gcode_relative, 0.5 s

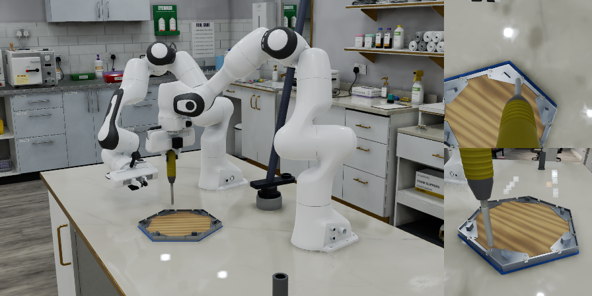R 434 -233 100, -20 94 -26, 98 21 0, 9. L 360 -112 224, 2 -4 -100, -97 -24 -1, 34. Camera 1062 1659 707, -45 -86 -23, -89 46 -2

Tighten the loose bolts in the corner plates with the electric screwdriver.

T1 G91 G1 X-0.1 Y0.1 Z0.0 A0.0 B0.0 C0.0 S9.7
T2 G91 G1 X-6.2 Y0.3 Z-0.2 A-0.1 B-0.1 C0.4 S27.1
